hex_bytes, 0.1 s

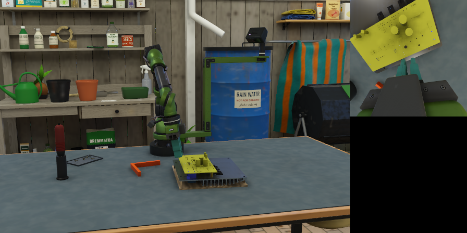R 8 408 1485, 18 98 -3, -15 0 -99, 13. Camera 510, 0 17 99, 100 1 0

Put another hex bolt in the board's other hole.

7698127D07EE7C38EDBB5
